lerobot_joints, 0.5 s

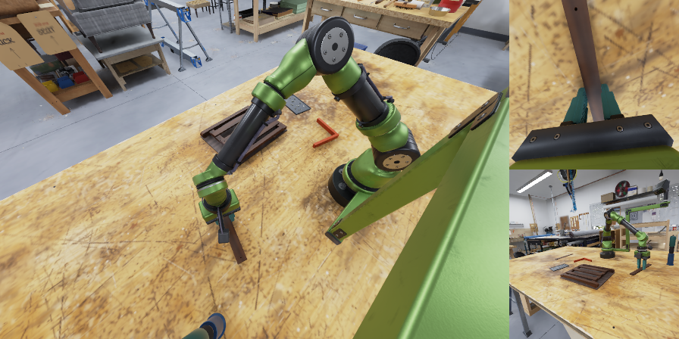R joints -32 46 39 97 -52 59 89, 222 393 17, 0 0 -100, 30 95 0, 28. Camera 32 450 536, 41 -40 -82, -69 -72 0
{"j1.pos": -32.0, "j2.pos": 45.9, "j3.pos": 39.2, "j4.pos": 97.3, "j5.pos": -51.6, "j6.pos": 58.7, "j7.pos": 88.7, "grip.pos": 30}

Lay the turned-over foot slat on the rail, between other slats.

{"j1.pos": -30.4, "j2.pos": 41.8, "j3.pos": 40.7, "j4.pos": 96.8, "j5.pos": -49.3, "j6.pos": 63.1, "j7.pos": 85.9, "grip.pos": 26}
